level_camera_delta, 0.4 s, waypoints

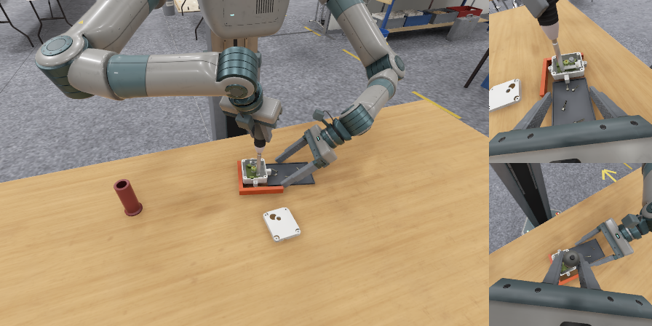R 47 416 553, 23 86 45, 90 0 -44, 32. L 123 570 567, -71 71 -5, -7 0 100, 96. Base. Camera 589, 0 69 73, 100 0 0

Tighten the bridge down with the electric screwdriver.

R498486501500500500490 L493498501500501502490 B500500500
